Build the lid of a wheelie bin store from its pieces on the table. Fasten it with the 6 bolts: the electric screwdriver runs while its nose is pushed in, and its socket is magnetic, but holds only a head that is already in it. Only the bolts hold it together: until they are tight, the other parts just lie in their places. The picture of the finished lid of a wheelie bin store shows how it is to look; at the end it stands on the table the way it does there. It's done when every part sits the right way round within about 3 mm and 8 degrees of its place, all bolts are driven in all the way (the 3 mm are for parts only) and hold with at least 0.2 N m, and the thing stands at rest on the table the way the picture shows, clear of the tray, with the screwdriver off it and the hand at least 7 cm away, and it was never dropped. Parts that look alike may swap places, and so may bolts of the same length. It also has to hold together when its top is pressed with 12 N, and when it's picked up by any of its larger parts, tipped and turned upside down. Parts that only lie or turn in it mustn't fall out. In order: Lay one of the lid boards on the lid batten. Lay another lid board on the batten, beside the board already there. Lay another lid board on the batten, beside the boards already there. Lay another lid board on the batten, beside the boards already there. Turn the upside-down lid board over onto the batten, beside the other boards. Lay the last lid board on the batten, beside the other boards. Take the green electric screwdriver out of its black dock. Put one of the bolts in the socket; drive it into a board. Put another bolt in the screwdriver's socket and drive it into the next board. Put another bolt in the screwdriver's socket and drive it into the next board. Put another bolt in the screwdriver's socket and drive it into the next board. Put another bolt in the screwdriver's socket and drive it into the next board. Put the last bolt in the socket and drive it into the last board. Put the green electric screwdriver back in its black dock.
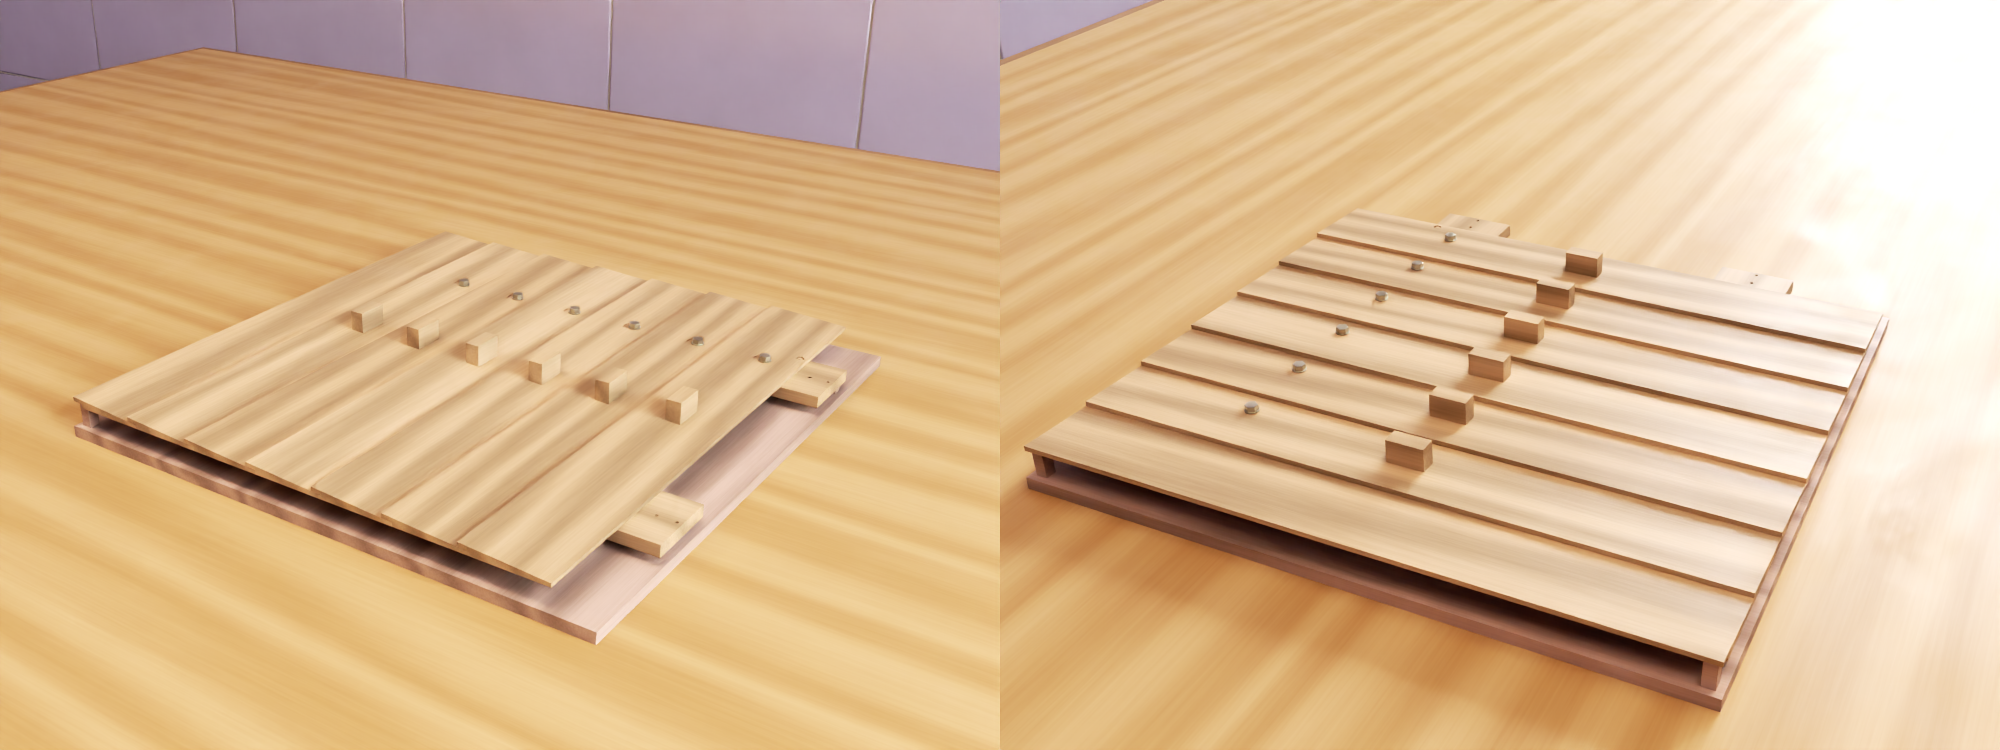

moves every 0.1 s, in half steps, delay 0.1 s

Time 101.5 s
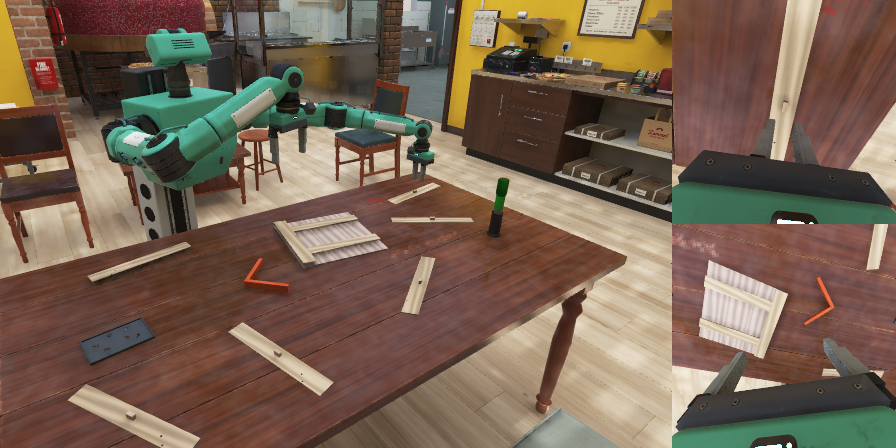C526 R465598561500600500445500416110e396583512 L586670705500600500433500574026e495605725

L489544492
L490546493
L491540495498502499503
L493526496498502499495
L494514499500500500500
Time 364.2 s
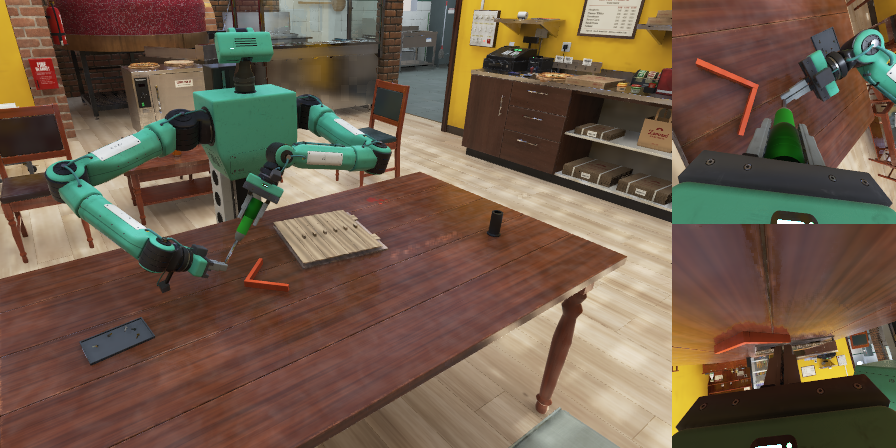C526 R418672530558557558430499571002e311611544 L434642545457579457410457511037e531616623

R498492504476498524500 L499498502475542478500
R499492502476500524500 L499500502466556471500
R501492503484500518500 L497500501460568465500
R501492503489500512500 L497500501455576461500
R501494503495500506500 L497500501454578458500e503466495
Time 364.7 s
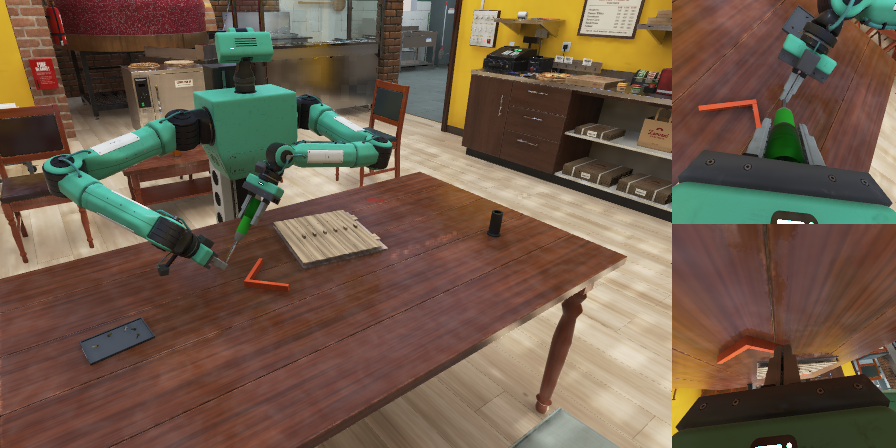C526 R418671529546575547429499571001e311607544 L434642545456579457423492564037e533611622

Re505494496 L498500504453580457500
R502494505 L498500504459570463500
L501498503467558469500
L501500503479536480500
hold
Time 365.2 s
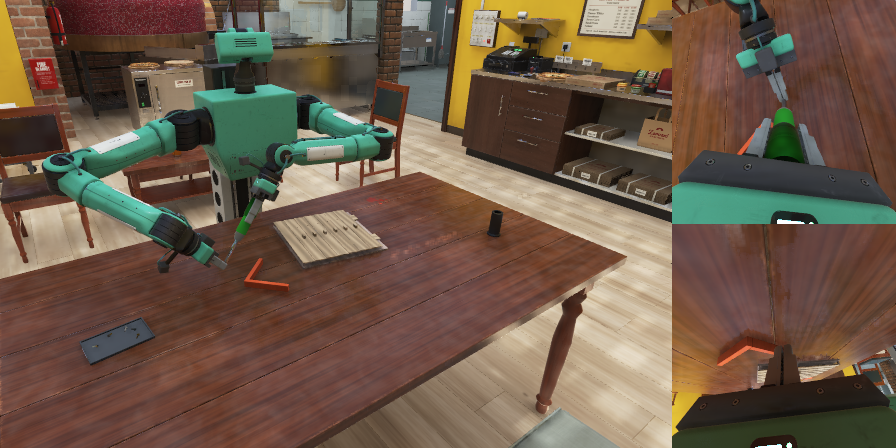C526 R418671529545576546430499571001e311606544 L434642545456579457472533590037e534604622

L499500502
L499500502500500500500
hold
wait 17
R503496504500500500514
R503496504500500500510
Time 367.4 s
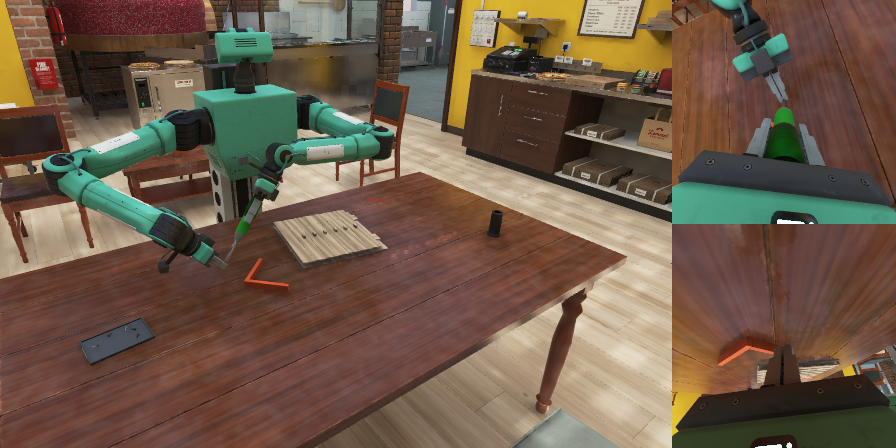C526 R418671529545576546429499571014e311606543 L433642545456579457473534590037e533604622

hold
hold
R499496502 L502494505
R496492500 L505490507
R489490490497498501500 L509484514
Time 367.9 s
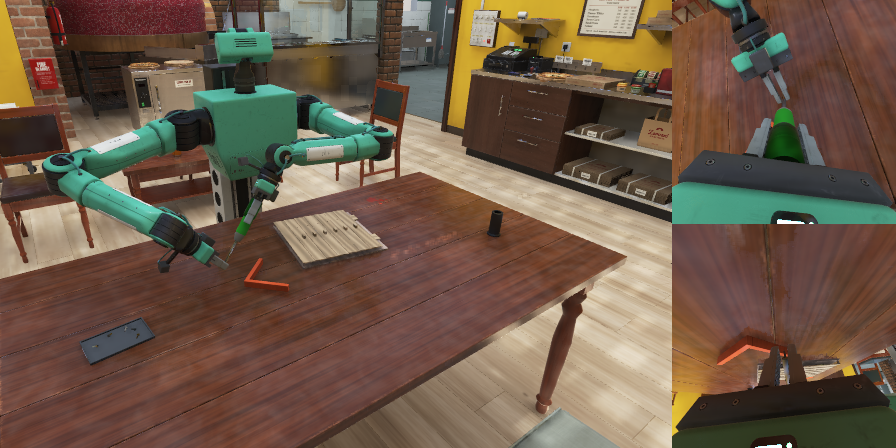C526 R418670529545576546429499571012e311606544 L434642545456579457473534590037e534604622

R483486477496496500500 L514478521501500498500
R475488462492494503500 L522478532502500496500
R467492447486490506500 L525482543505500494500
R460498434477486508500 L528488558509500491500
R452504423472482510500 L533490571514500487500
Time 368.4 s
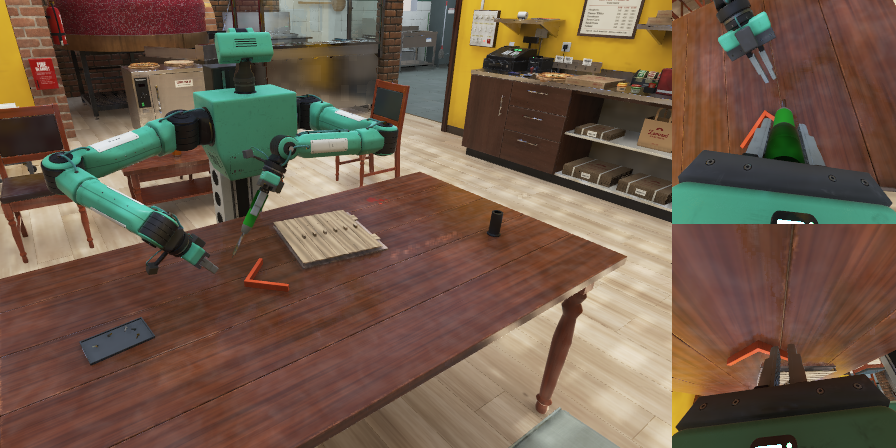C526 R411669517540582541424504565012e311604543 L439639554460582460474532591037e539600626

R447506416471478512500 L537490585516500482500
R446504418470476514500 L540488591521500477500e518448518
R443502418468474515500 L543488595525500475500
R443502418468472517500 L544484597526500473500
R444502417469472520500 L544486597526500473500
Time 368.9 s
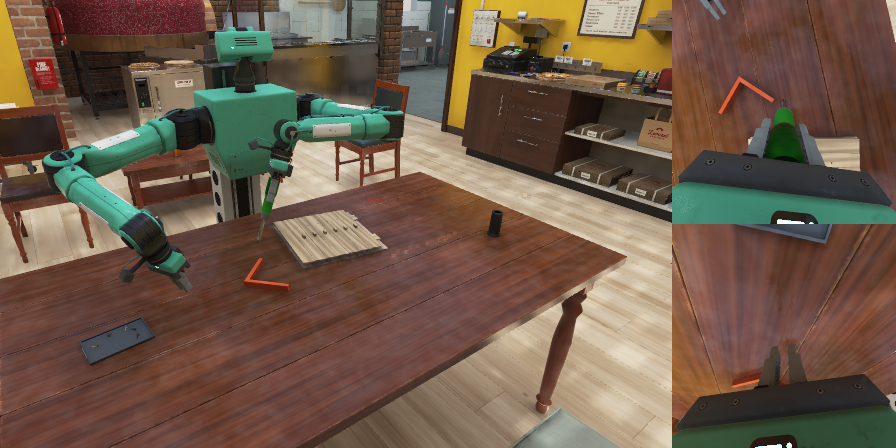C526 R397670495523594524411510545012e314603542 L448636577477595478479518596037e543588632

R444500412469472520500 L546486594525500475500
R444500414471472521500 L545492587523500478500e512464520
R448502418476476519500e524492483 L540494580518500482500
R455504427481480515500 L534498572515500485500e512480520
R461502437485486512500e525500486 L531504566511500488500
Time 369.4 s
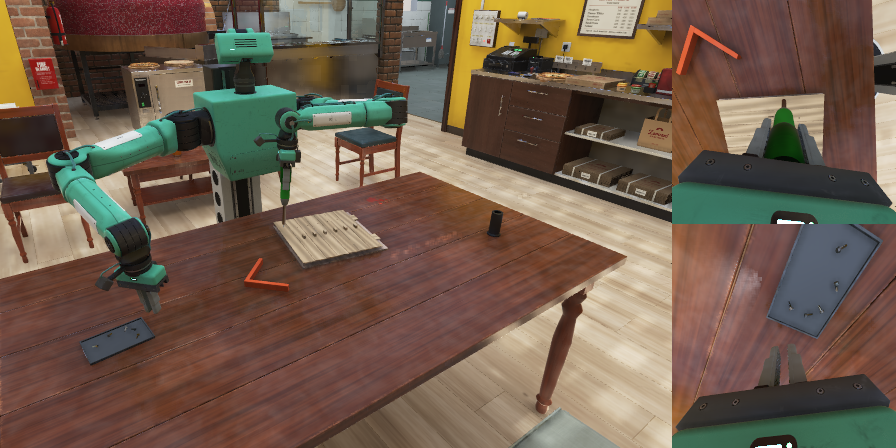C526 R384672473505600505403503522012e319601538 L458635598495600496481503598037e547580637

R469504452491490509500 L524508553507500490500
R475514466495494506500 L517516541505500494500
R483510476 L511514526
R492508485 L507508517
R497504494 L503504511
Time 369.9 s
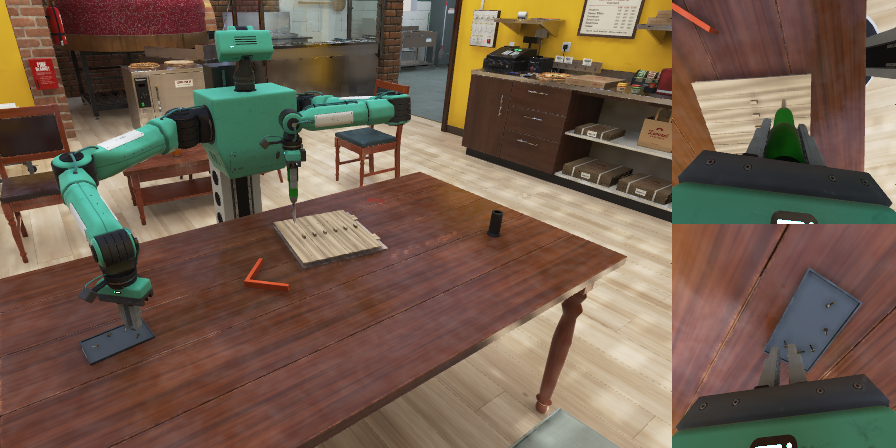C526 R378674463500600501402500517012e323602537 L462639607500600500481500598037e549579640

hold
hold
hold
hold
hold
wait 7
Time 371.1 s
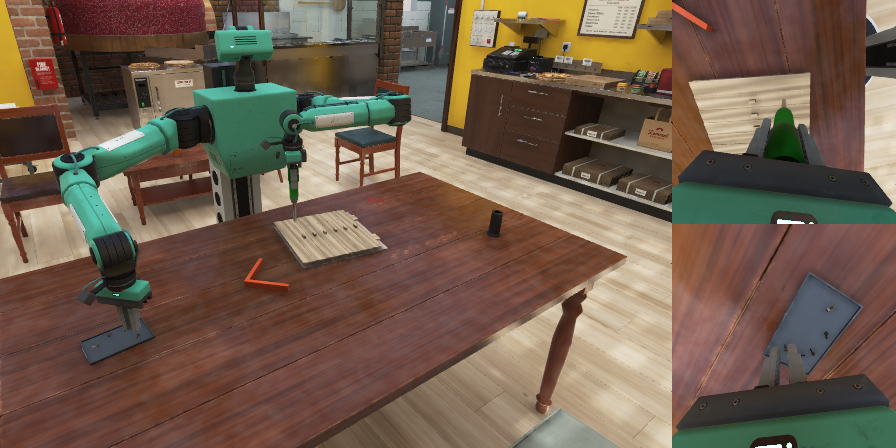C526 R378674463500600501402500517012e323603537 L462639608500600500481500598037e549579640

hold
hold
hold
hold
hold
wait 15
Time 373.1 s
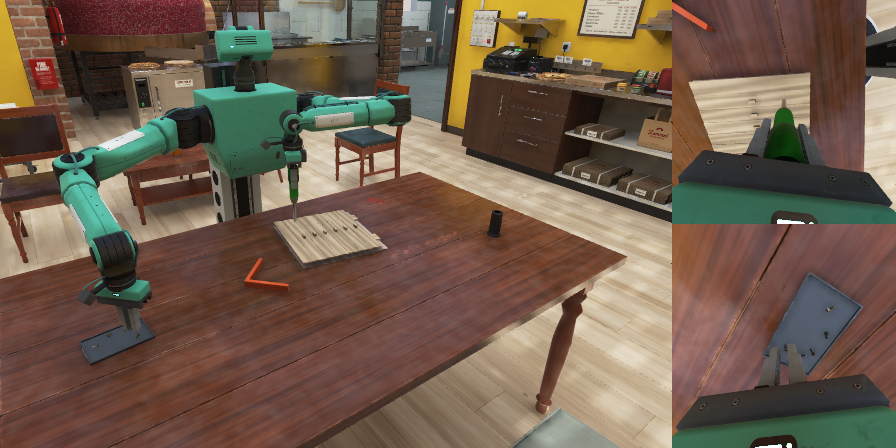C526 R378674463500600501402500517012e323603537 L462639608500600500481500598037e549579640

hold
hold
hold
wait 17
L501498503
L504502505
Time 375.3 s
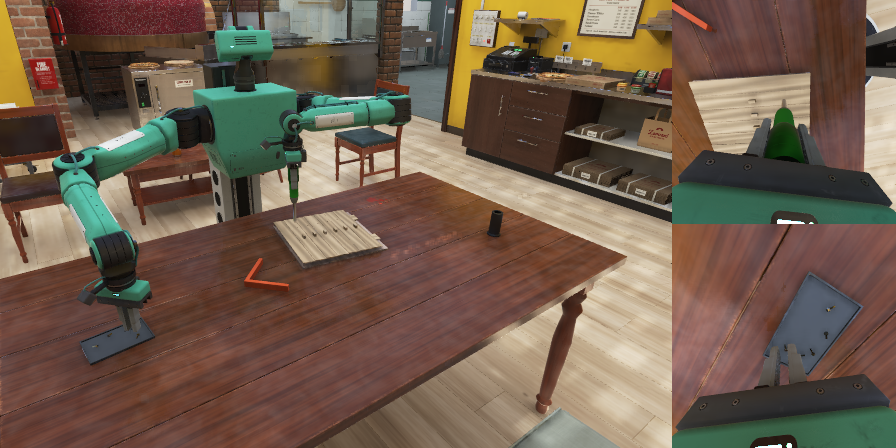C526 R378674463500600501402500517012e323603537 L462639608500600500481500598037e549580640

L508504506
L509506505
L507508504
L504510502
L501508503
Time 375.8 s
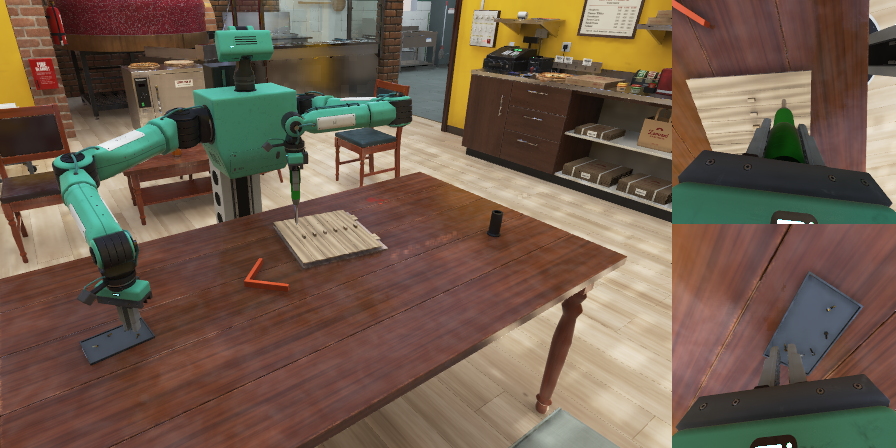C526 R378674463500600501402500517012e323603537 L464641608500600500481500598037e551581642

L501506503
L501502503
L502498501
L504496502
L503496506
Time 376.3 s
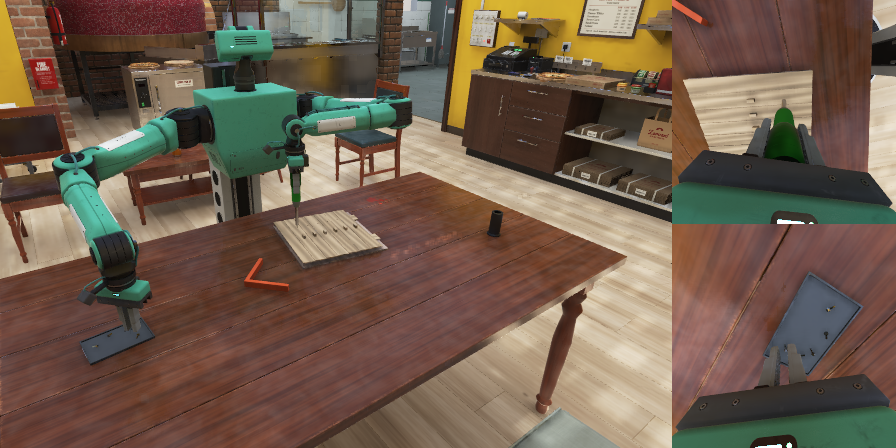C526 R378674463500600501402500517012e323603537 L464643608500600500481500598037e551582642

L500496509500500500500
L495498506
L492498503
L495498497
L498496495502500501500
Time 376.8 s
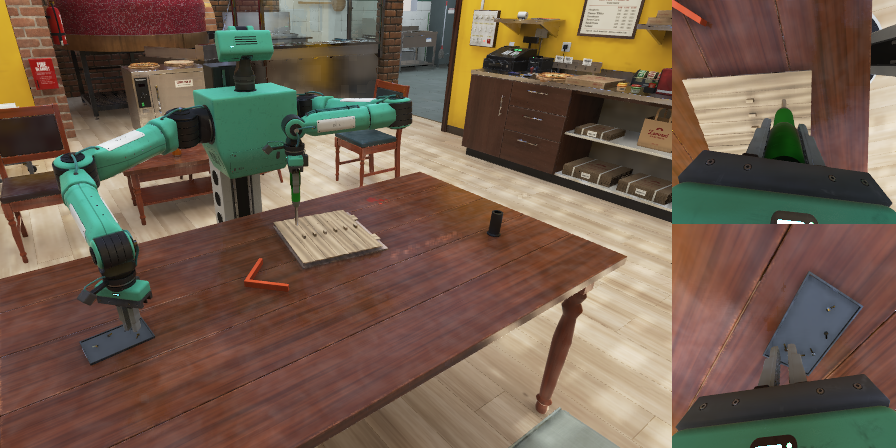C526 R378674463500600501402500517012e323603537 L464643608500600500481500598037e550582641

L505498496
L508498502
L507498508
L502496510
L498498508
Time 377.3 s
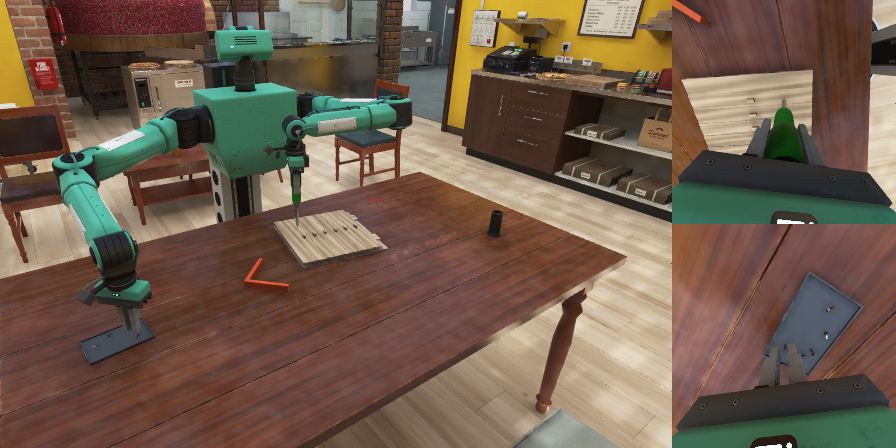C526 R378674463500600501402500517012e323603537 L465643608499600500481500598037e551583642

L495498504
L497500501
hold
hold
hold
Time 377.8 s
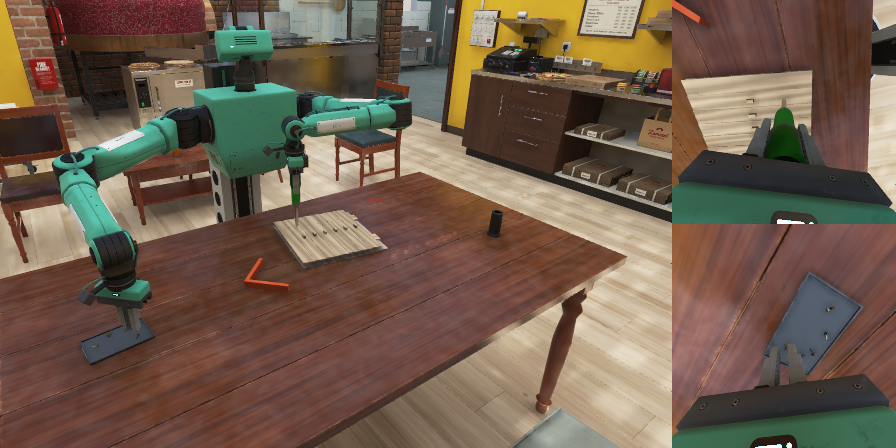C526 R378674463500600501402500517012e323603537 L464644608500600500481500598037e550583641

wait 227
R501498503500502500500 L501498503
R501504503500508500500 L501502503
R500512504500516500503 L501506503
R499522506498524499500 L501506503
R497526505498526499495 L501510503
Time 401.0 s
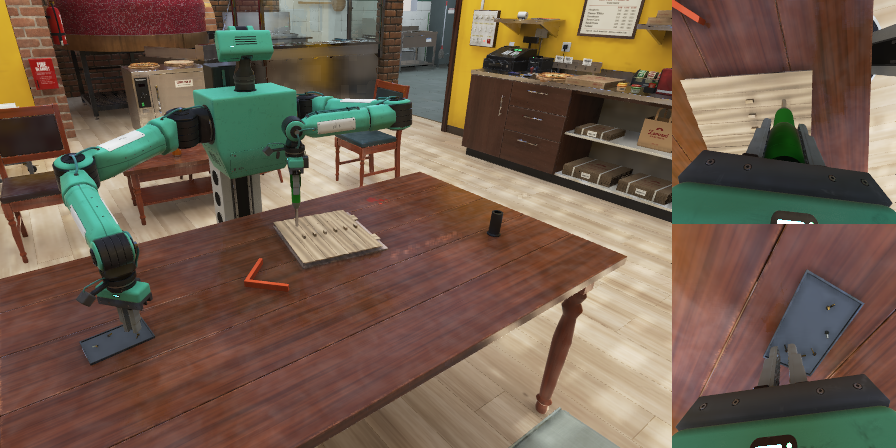C526 R378676463500600501403500525015e323604537 L464644608500600500481500598037e551583641

R498524504500520500500 L499510502
R501518503500512500500 L499510502
R501514503
R499510502 L501508503
R502506501
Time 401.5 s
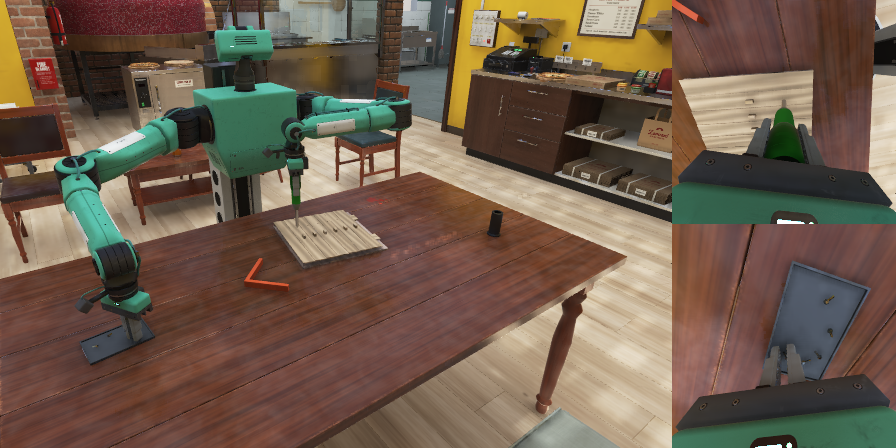C526 R378682463501600500407500538010e324605537 L464645608500600500481500598037e550584641

hold
R502502501
R502502501500500500490 L498508504
hold
hold
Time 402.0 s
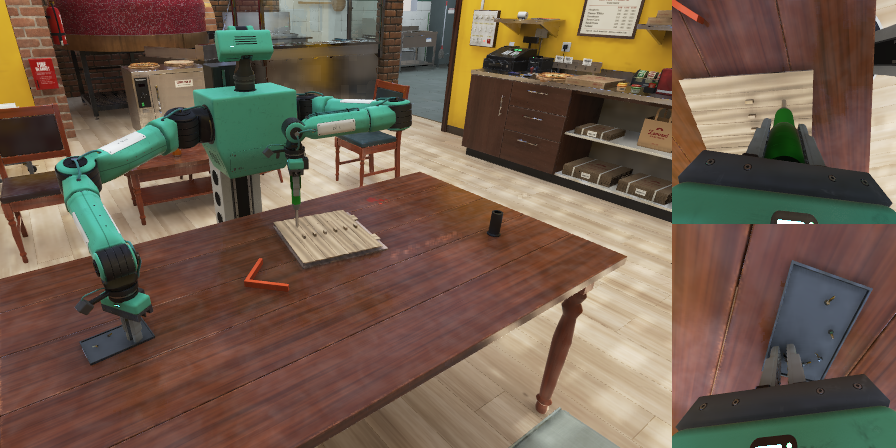C526 R378683463500600500407500538002e324606536 L464645608500600500481500598037e550584641

R501502503500498500500
hold
hold
L501506503
hold
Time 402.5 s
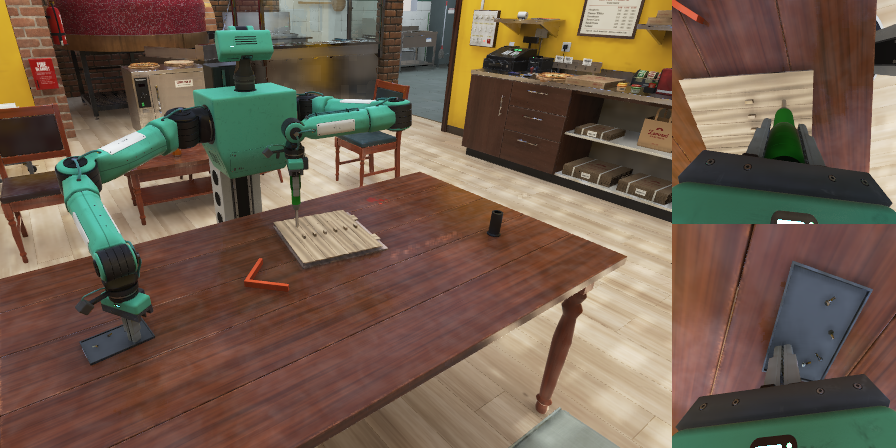C526 R378683463500600500407500537002e324606536 L464646608500600500481500598037e550584641

L499508502
hold
hold
hold
hold
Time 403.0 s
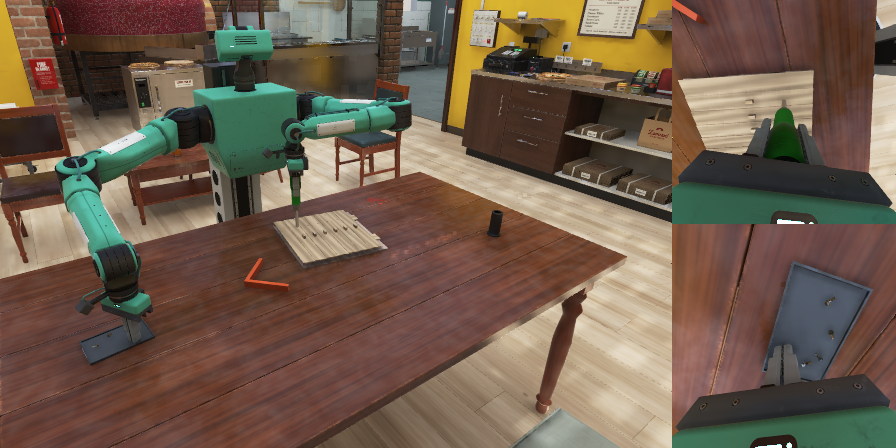C526 R378683463500600500407500537002e324606536 L464646608500600500481500598037e550584641

hold
L501506503
hold
hold
hold
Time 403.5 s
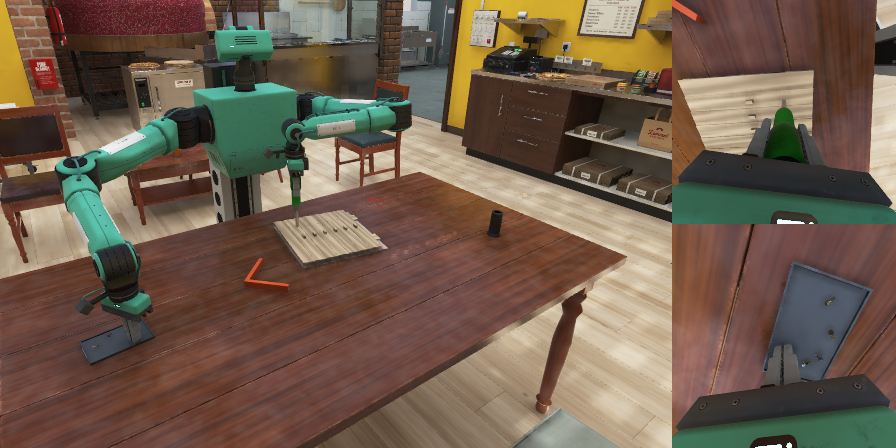C526 R378683463500600500407500537002e324606536 L464646608500600500481500598037e550584641

L498506504
hold
hold
L499506502
hold
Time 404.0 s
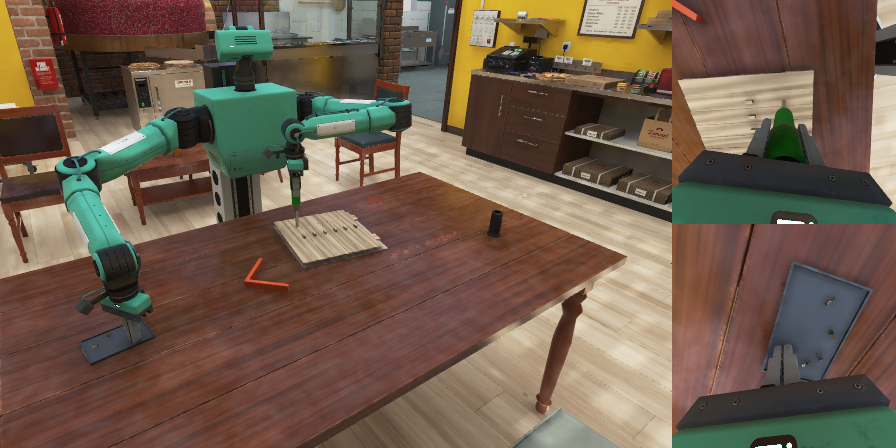C526 R378683463500600500407500537002e324606536 L464646608500600500481500598037e550584641

hold
hold
hold
hold
hold
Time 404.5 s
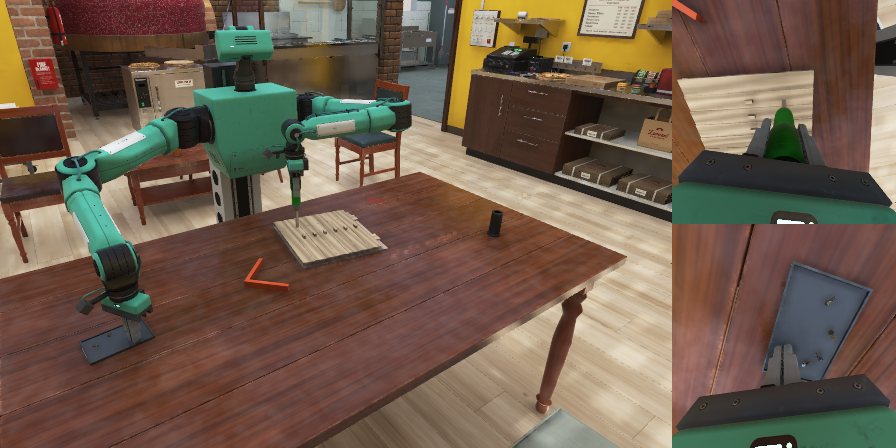C526 R378683463500600500407500537002e324606536 L464646608500600500481500598037e550584641

hold
hold
hold
hold
hold
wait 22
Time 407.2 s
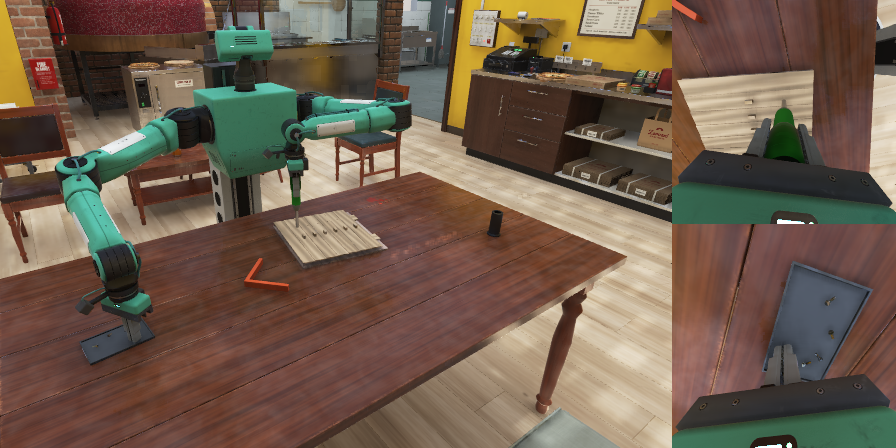C526 R378683463500600500407500537002e324606536 L464646608500600501481500598037e550584641

hold
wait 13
R501498503 L501502503
R502492505 L501496503
R506480510 L499496502499496502500
R510470516 L498496504497492501500
